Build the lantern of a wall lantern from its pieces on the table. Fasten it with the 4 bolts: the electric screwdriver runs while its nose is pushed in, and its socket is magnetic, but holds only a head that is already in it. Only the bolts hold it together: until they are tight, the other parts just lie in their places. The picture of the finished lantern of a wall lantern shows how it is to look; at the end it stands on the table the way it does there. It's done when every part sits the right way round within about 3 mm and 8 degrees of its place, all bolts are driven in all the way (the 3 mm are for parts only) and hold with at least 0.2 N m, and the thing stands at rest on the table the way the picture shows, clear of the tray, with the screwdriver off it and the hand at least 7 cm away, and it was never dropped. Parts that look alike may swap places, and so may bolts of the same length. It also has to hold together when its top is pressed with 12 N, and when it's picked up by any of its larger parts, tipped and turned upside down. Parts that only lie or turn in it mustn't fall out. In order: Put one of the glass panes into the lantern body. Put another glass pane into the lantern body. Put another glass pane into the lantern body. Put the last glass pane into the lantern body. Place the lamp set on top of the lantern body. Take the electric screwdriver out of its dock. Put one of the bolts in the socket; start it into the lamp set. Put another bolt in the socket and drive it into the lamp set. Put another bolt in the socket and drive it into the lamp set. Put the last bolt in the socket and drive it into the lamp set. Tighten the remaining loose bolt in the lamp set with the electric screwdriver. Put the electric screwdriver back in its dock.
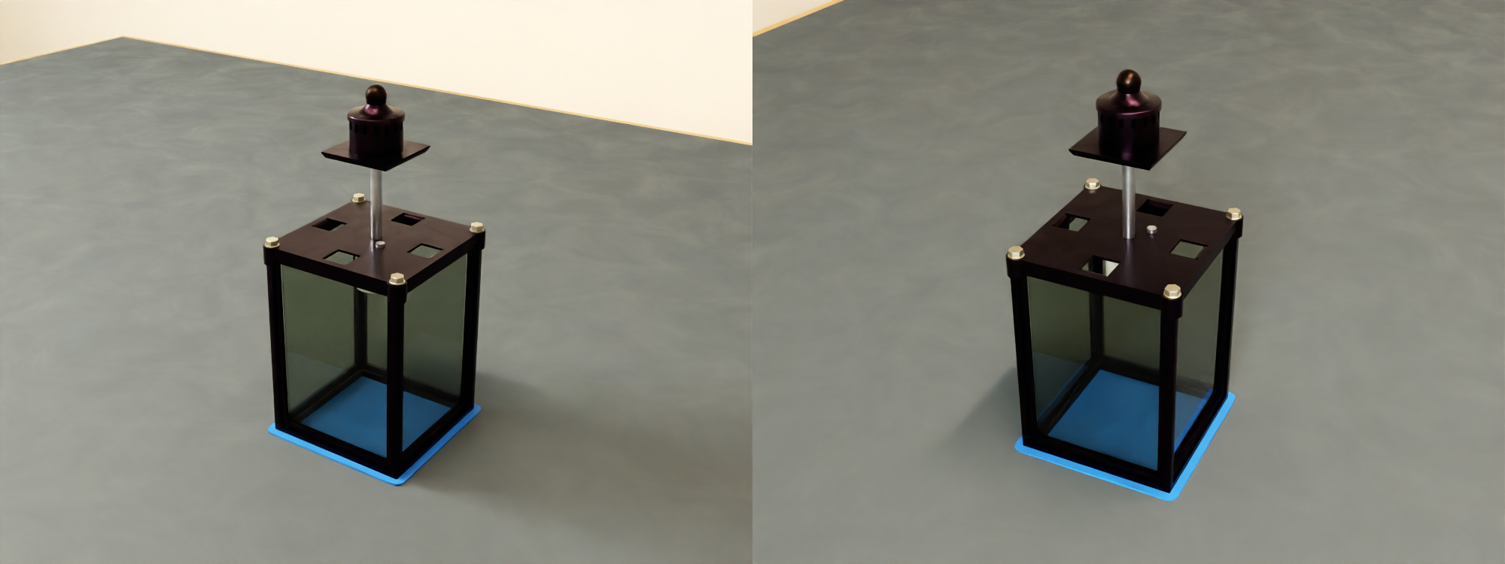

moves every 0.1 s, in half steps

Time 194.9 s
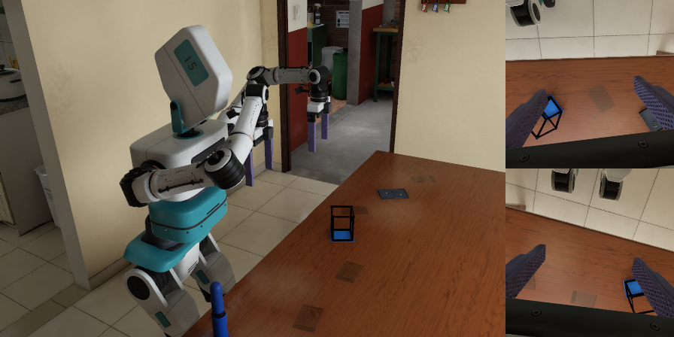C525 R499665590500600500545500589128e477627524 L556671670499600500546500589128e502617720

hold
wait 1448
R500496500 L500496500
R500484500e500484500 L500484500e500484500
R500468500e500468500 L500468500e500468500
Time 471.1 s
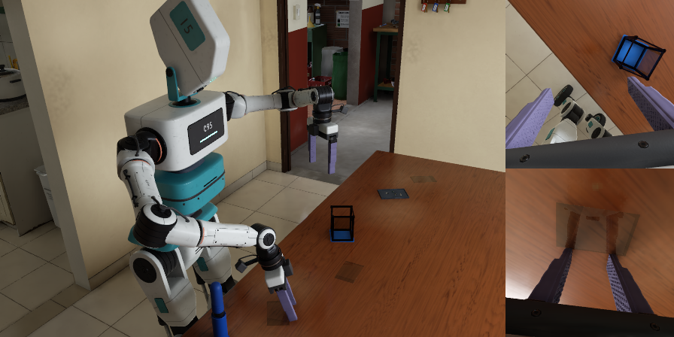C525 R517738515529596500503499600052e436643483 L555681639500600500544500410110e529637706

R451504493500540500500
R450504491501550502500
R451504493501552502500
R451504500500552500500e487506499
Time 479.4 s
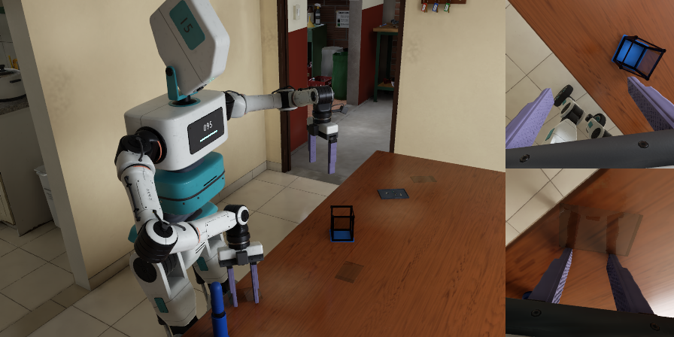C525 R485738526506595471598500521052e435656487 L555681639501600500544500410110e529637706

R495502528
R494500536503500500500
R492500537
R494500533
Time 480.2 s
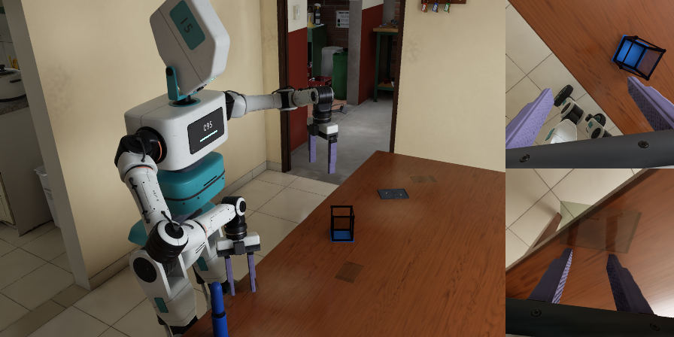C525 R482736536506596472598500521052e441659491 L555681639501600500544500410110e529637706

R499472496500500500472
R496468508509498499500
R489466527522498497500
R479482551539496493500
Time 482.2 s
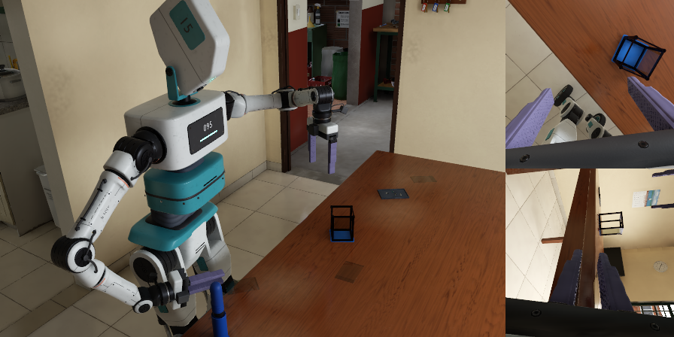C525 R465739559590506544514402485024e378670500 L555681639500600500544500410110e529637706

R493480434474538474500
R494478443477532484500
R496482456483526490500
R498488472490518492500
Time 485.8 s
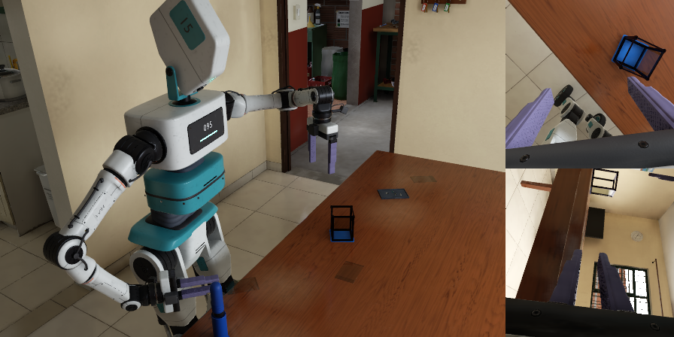C525 R463734547598500521500400500024e371670504 L555681639501600500544500410110e529637706

R513514501
R518518502
R520516501
R518510502
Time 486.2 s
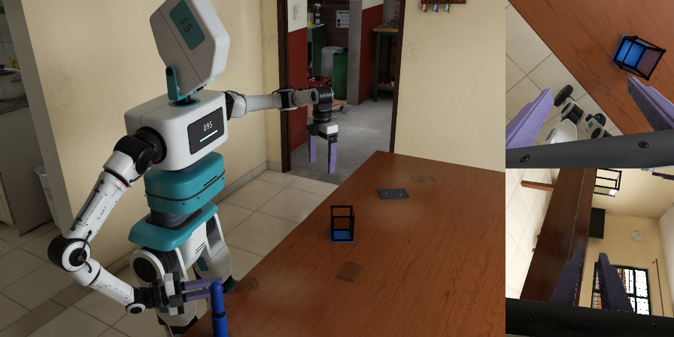C525 R467737548598499521499400500024e373674506 L555681639501600500544500410110e529637706

R516506501
R516502501
R515500504
R512500504
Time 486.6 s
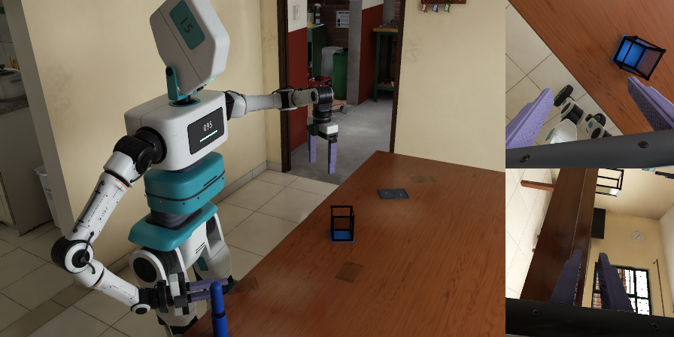C525 R470738548598499521499400500024e374675507 L555681639501600500544500410110e529637706

hold
hold
R498500501500500500476
hold
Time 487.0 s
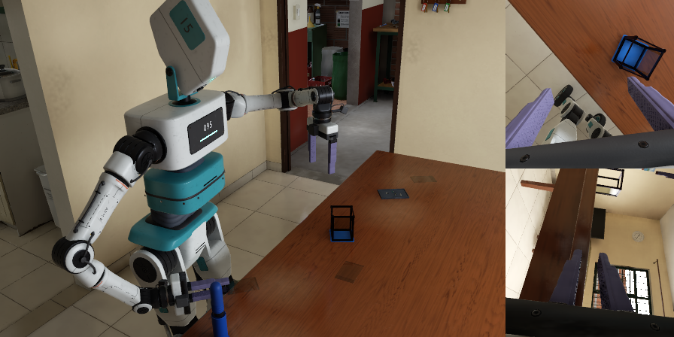C525 R471738549598500521500400500023e374676507 L555681639501600500544500410110e529637706

hold
hold
hold
hold
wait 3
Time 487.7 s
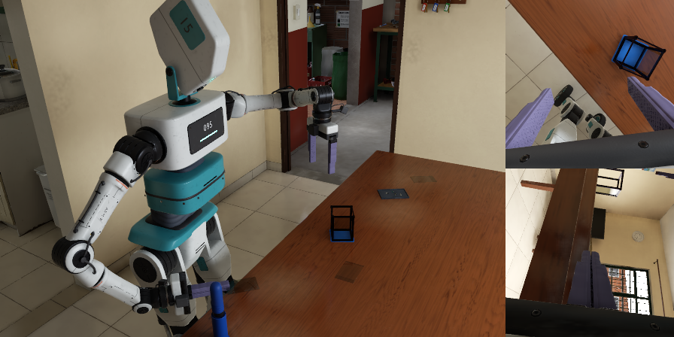C525 R471738549598500521500400500000e374676507 L555681639501600500544500410110e529637706

R500494500
R500488500
R499484498
R496482498
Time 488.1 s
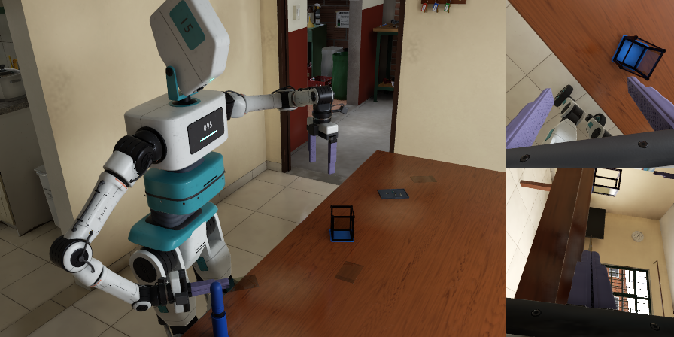C525 R471735549598500521500400500000e374674506 L555681639501600500544500410110e529637706

R496478498
R496474498
R497484500
hold
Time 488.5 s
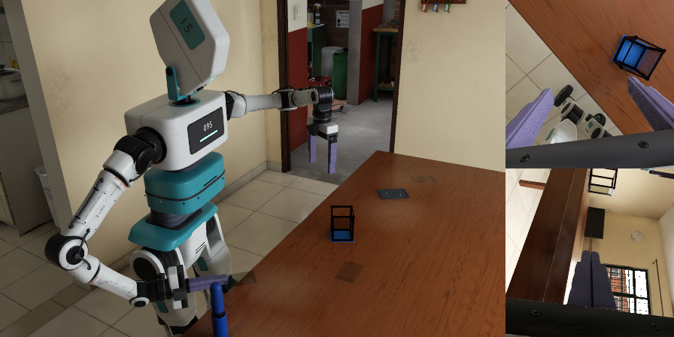C525 R470732548598500521500400500000e372671504 L555681639501600500544500410110e529637706

hold
hold
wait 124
R511496502500496503500
R527494503500492507500
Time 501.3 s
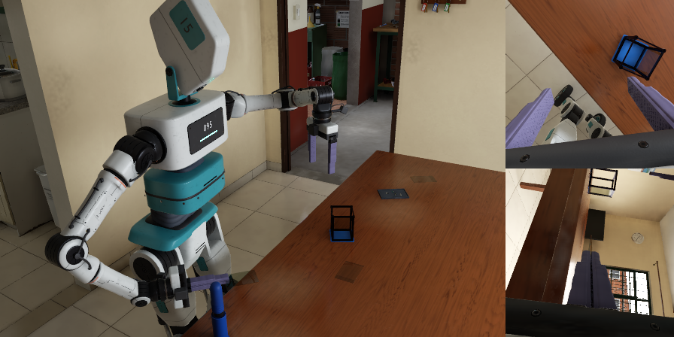C525 R472731549597501523501400500000e373671503 L555681639501600500544500410110e529637706

R544490504498486511500
R558488506498480514500
R569484508497474519500
R576480508494472523500
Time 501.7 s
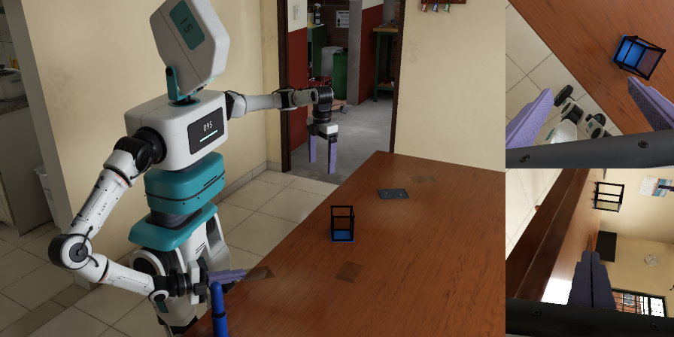C525 R485728550591514538514401504000e378666497 L555681639501600501544500410110e529637706

R582476502491474526500
R581474494489476527500
R566476490488484525500
R546482485489492520500
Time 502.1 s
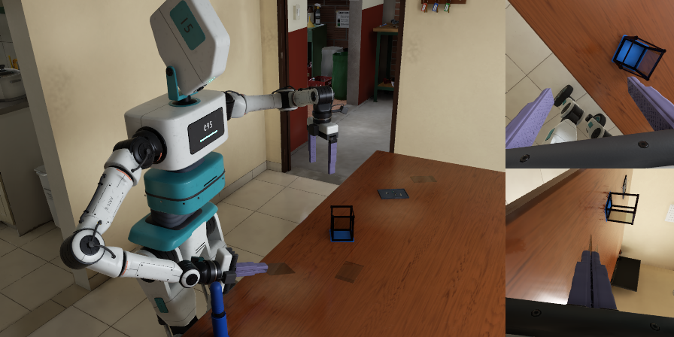C525 R501723549580534549531406514000e390660488 L556682639501600501544500410110e529637706

R534484486490494517500
R534486486491496516500
R534484486491496516500
R531480481490498517500
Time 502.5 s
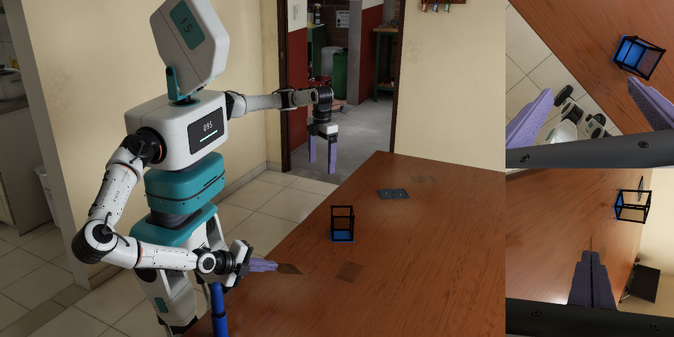C525 R508720546574547549542412522000e401651482 L555681639501600501544500410110e529637706

R527476472487502519500
R524474471486504522500e549432483
R526470467484504523500e545436488
R523460452480510531500
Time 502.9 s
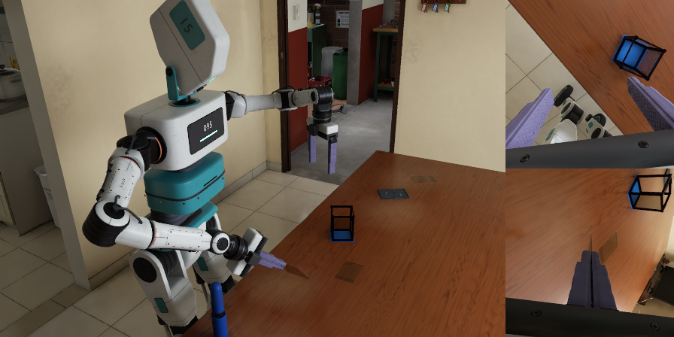C525 R514714539565565540558424529000e411637478 L555682639501600501544500410110e529637706

R514448436476518539500
R501436431475526542500
R488432433477528540500
R478430433482528537500
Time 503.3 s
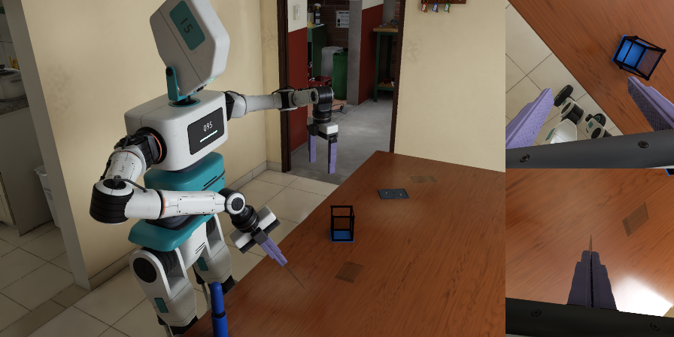C525 R512701524546587516583451527000e417623478 L555681639501600500544500410110e529637706

R470428436485528535500
R463426443488528532500
R460424450492526530500
R456422455495522528500
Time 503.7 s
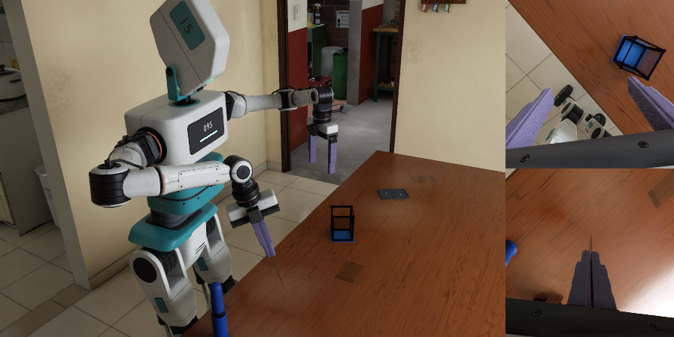C525 R504685512526597502596474513000e418613479 L555681639501600500544500410110e529637706

R454422459496520525500
R453422464497516524500
R455422470500514522500
R460430477501510519500e497472507
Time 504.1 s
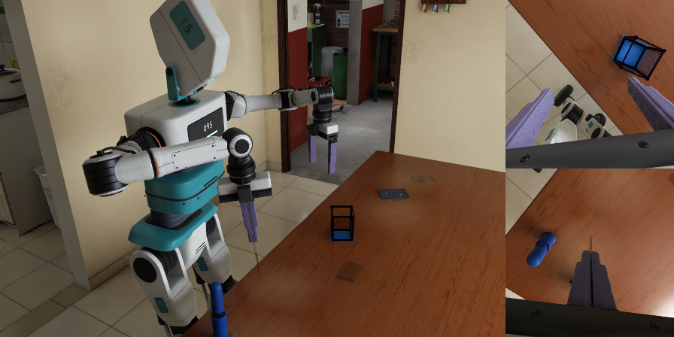C525 R493668505509600499600491502000e416607480 L555681639500600500544500410110e529637706

R466442482501506516500e499468508
R476458487502506513500
R484472491501504509500
R492484496
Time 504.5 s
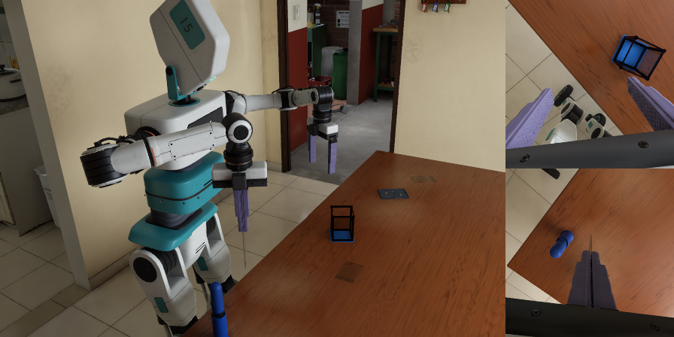C525 R488660502500600500600500499000e416603481 L555682639500600500544500410110e529636706

hold
R499500498
hold
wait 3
R501500502 B500500502
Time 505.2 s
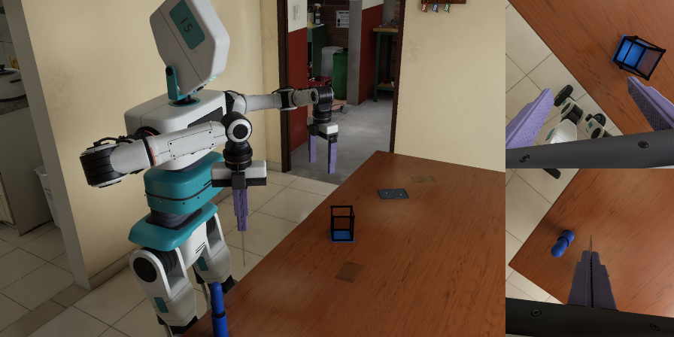C525 R488660502500600500600500499000e416603481 L555681639501600500544500410110e529636706

R507500503 L499500506500498500500 B500500508
R515500507500498500500 L496500515500496500500 B500500515
R521500512500494500500 L494502523500496500500 B500500523
R523498516500494500500 L494502526500494500500 B500500530
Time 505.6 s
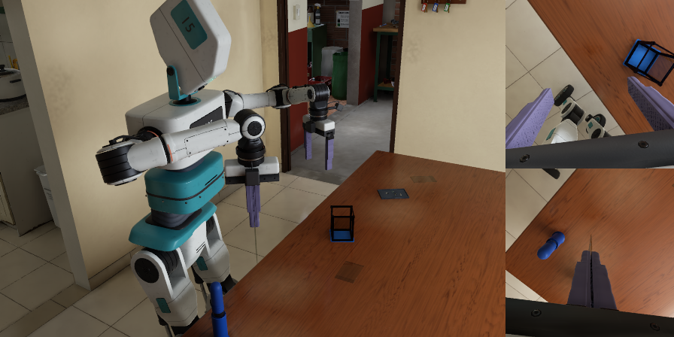C525 R497660508500600500600500507000e424602482 L553682650501600501552500414110e523636713

R523498516500494500500 L492500527500494500500 B500500536
R522500514500494500500 L492498527500494500500 B500500542
R520500515500494500500 L493500525500494500500 B500500549
R520500518500494500500 L490500524500494500500 B500500555
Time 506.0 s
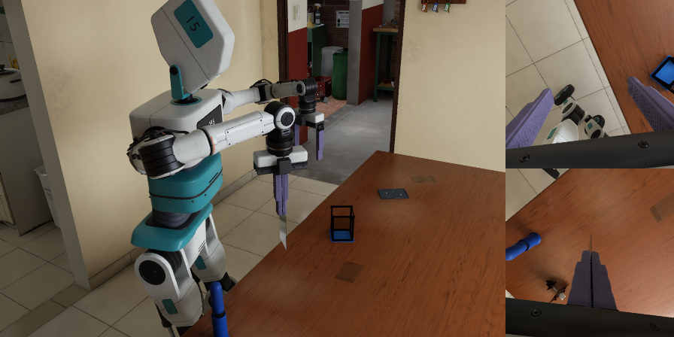C525 R515660522500600500597500525000e447600485 L544682672501600501567500426110e505634729

R517500517499494498500 L489500522500494500500 B500500559
R514500517e512490511 L489500520 B500500564
R513500515500496500500 L490500517498496501500 B500500569
R512498514500496500500 L490500517 B500500573
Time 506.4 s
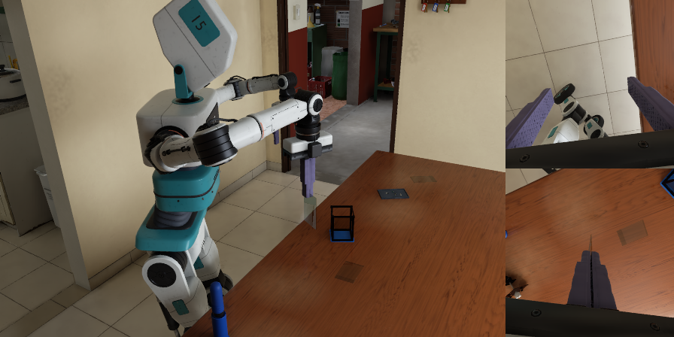C525 R535660546500600500588500547000e475599494 L527682698500600500583500444110e475633745

R509500513502496499500 L490500514501496502500 B500500575
R506500513502496499500 L490500510 B500500578
R505500511 L490500507500498500500 B500500580
R504500509499498498500 L491500509500498500500 B500500581
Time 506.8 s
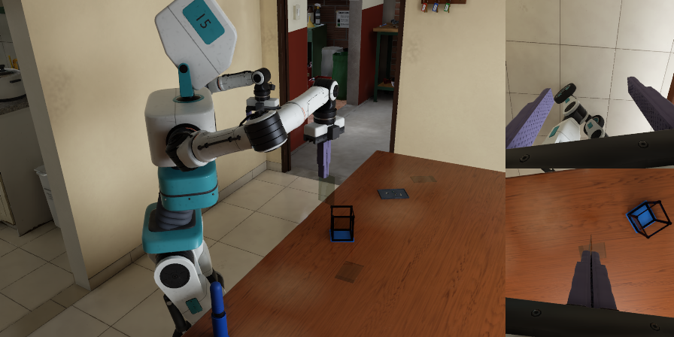C525 R549660577500600501573500569000e504598511 L501682722500600501594500467110e440632753

R502500506 L492500506500498500500 B500500582
R501500504 L496500501500498500500 B500500582
B500500582
B500500581
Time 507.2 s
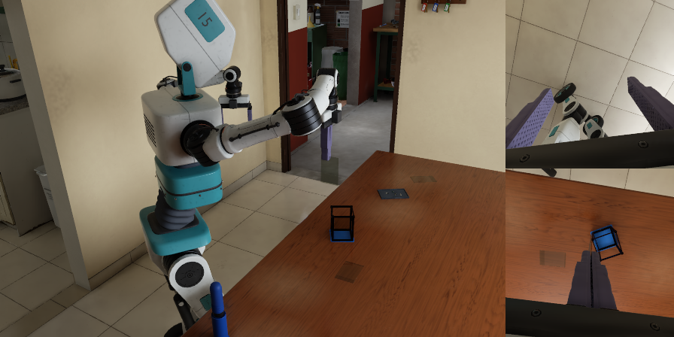C525 R554660610500600500553500585000e528598535 L471682737500600501600500493110e403631751

R500500497 L503500500 B500500579
R500500493 L506500498500502500500 B500500576
R500500490500502500500 L508500497 B500500572
R501498487 L510498498500502500500 B500500569
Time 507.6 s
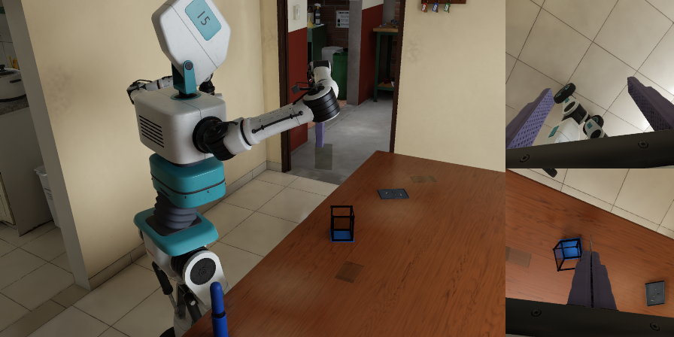C525 R552660638500600500532500595000e544598560 L443682744500600500599500515110e372632742

R502498486500502500500 L513498498500504500500 B500500565
R502500486500504500500 L516500499 B500500560
R503500483500504500500 L518500497501504502500 B500500555
R506500481500504500500 L519500499501504502500 B500500550
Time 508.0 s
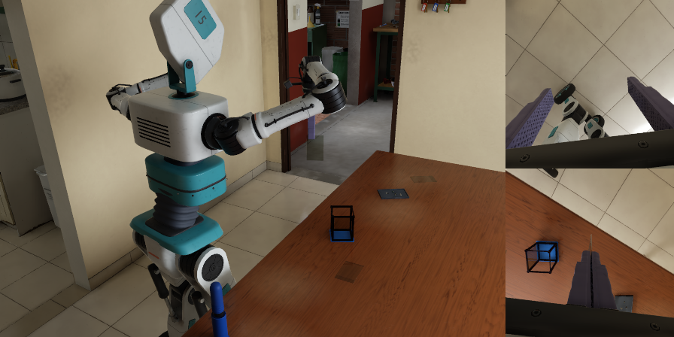C525 R547659657500600500517500599000e552599580 L423682745499600501595500530110e353633732

R508500480501506502500 L522500500500504500500 B500500544
R507500478500506500500 L523500501500506500500 B500500537
R508500477500504500500 L526500502500506500500 B500500530
R510500476500506500500 L526500502500506500500 B500500523
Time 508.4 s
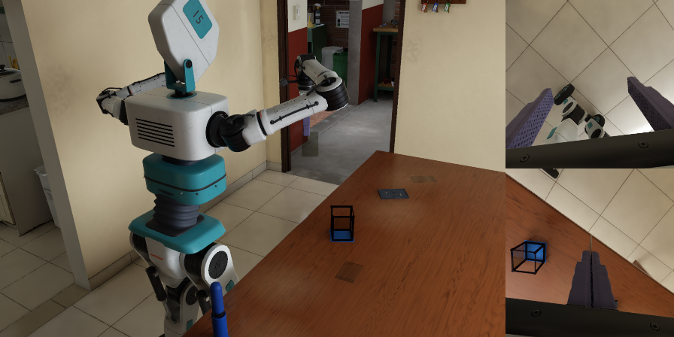C525 R544659665500600500511500599000e556600590 L414682745500600501593500536110e344635725

R512500475500506500500 L527500501500506500500 B500500517
R511500473500506500500 L528500502500506500500 B500500510
R511500473500506500500 L528500502500506500500 B501500503
R510500476500506500500 L526500502500506500500 B506500500
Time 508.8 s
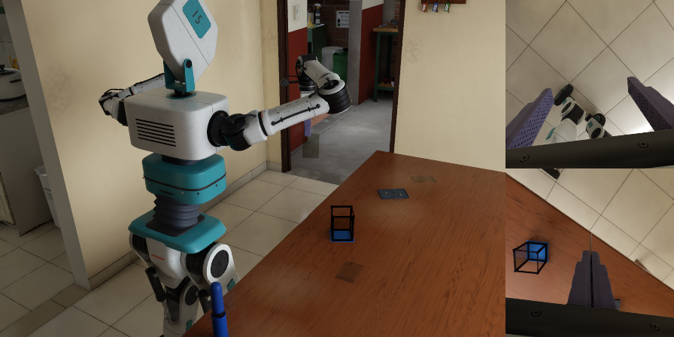C525 R545659662500600500513500599000e557602589 L417681745500600500594500534110e346637726

R507500483e500498483 L520500501 B513500499
R505502494498502501500 L512502504500502500500 B521500500
B528500500
B535500500
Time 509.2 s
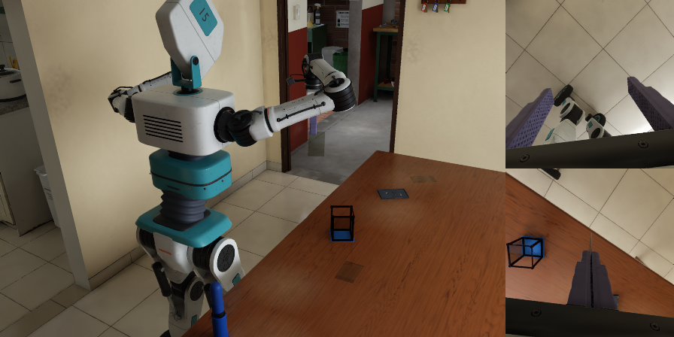C525 R552660669500600500514500599000e562602593 L425682754500600501595500533110e354637734

B542500500
B548500500
B553500500
B558500500
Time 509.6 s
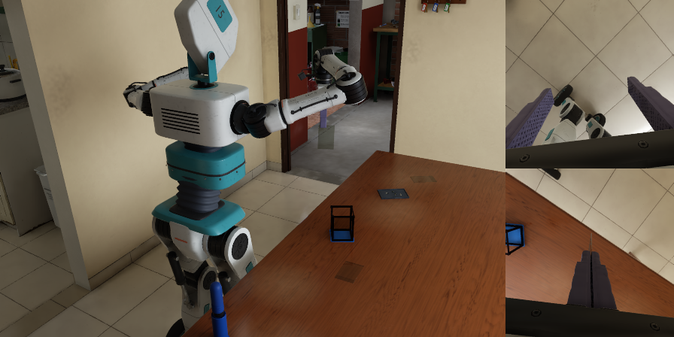C525 R564659687500600500514500599000e574602611 L438682772500600501595500533110e366637751

R500500500 B562500501
B565500501
B567500500
B569500500
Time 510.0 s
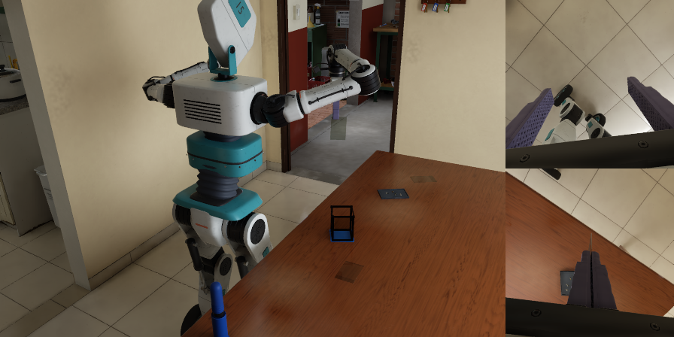C525 R581659711499600500514500599000e590602634 L454682796500600501594500533110e382637775

B570500500
B570500500
B569500500
B567500500
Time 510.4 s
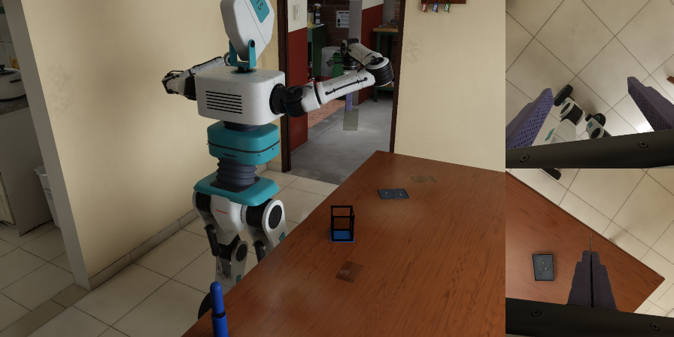C525 R598660737499600500514500599000e608602660 L471682822500600500594500533110e399637801

B564500500
B561500500
B558500500
B553500500
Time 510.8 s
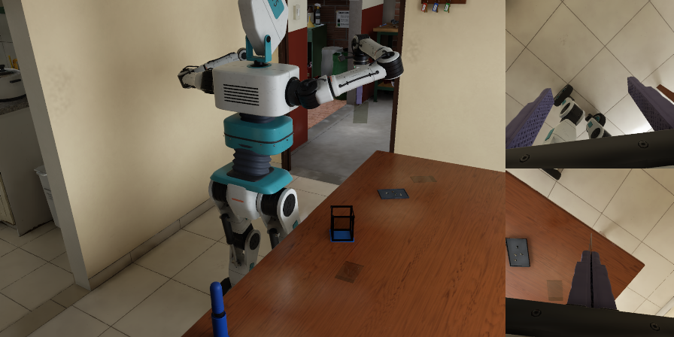C525 R613660759499600500514500599000e623602683 L487682844500600500594500533110e415637823

B547500500
B541500500
B534500500
B527500500
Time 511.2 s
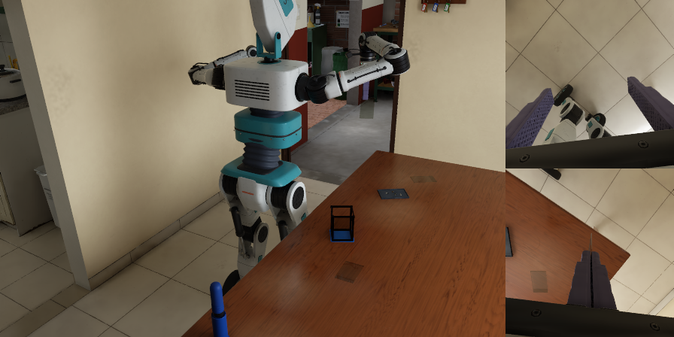C525 R623660774499600500514500599000e634602698 L496682858500600500594500533110e425637839

B520500500
R499498498502500499500 B513500500
B506500500
R499498496 L502498499 B501500497
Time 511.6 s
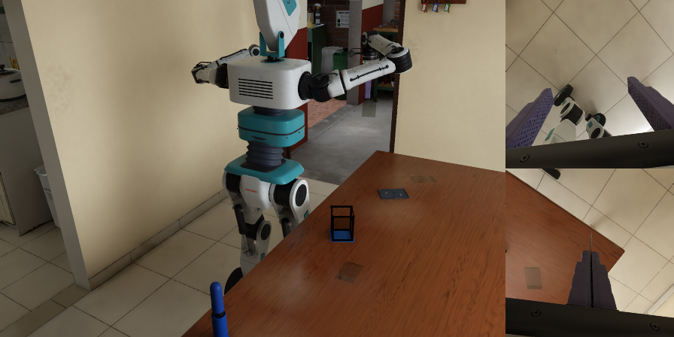C525 R626660777500600500514500599000e637602703 L499682862500600500595500533110e429637844

R501500492500502500500 L507498500500502500500 B500500491
R506500484500504500500 L517500500500504500500 B500500484
R510502479500506500500 L524502500500506500500 B500500477
R509500474500506500500 L526500499501506502500 B500500470
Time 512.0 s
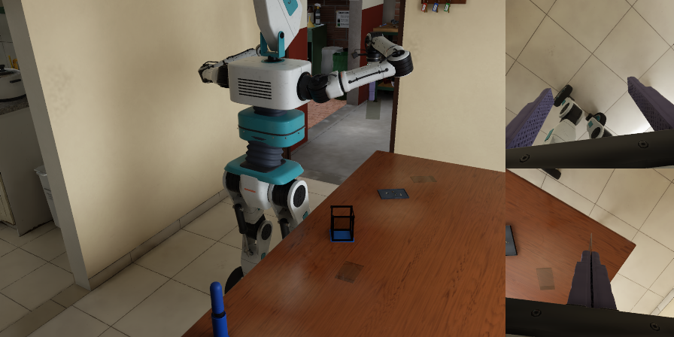C525 R629660767500600500523500597000e636603694 L510682862500600500597500524110e437637849

R506498474500506500500 L526498499501506502500 B500500463
R507500475500506500500 L528500498500506500500 B500500457
R506500477500506500500 L527500496500506500500 B501500452
R503500476498506501500 L524500496 B501500446
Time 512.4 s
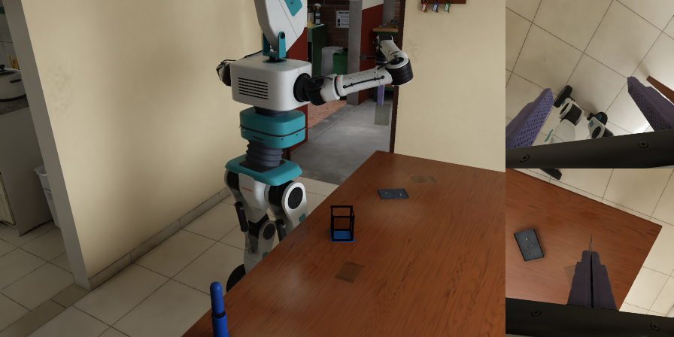C525 R634659744500600501541500591000e629606672 L534681859499600500600501506110e460638858

R501500477498504501500 L522500497502504499500 B500500441
R501500477500504500500 L523500494500506500500 B499500436
R500498478500504500500 L520500493500506500500 B500500432
R499500481500504500500 L517500493 B500500428
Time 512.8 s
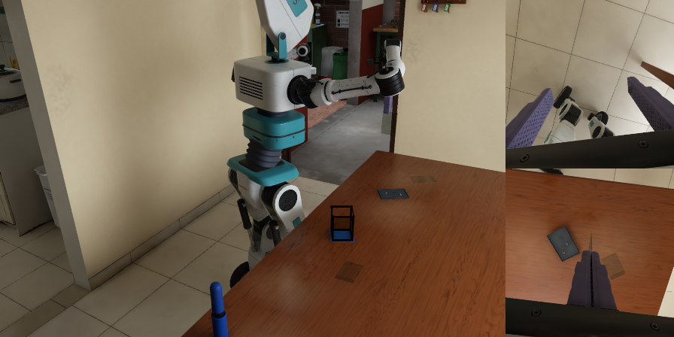C525 R633659713500600500561500579000e613608646 L564682849499600501598501482110e490639864

R499500484500504500500 L515500494499502498500 B500500425
R497500485500504500500 L513500491499504498500 B500500422
R496500488 L510498493502504499500 B500500420
R496500491497502500500 L508500494 B500500419
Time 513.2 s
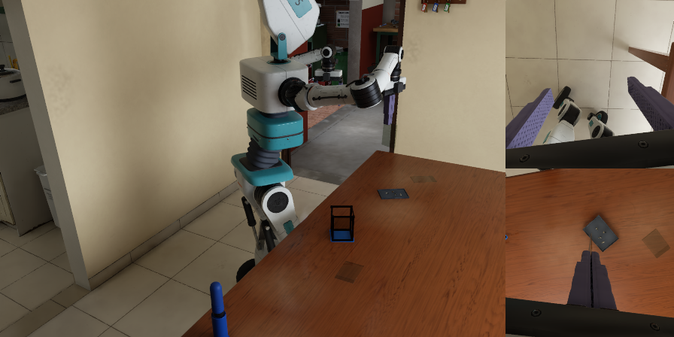C525 R624660681500600501580500561000e588609621 L593682830500600501590501457110e525639863

R497498492 L507500495 B500500418
R497498495500502500500 L505500497 B500500417
R498500497 L502500499500502500500 B500500417
B500500419
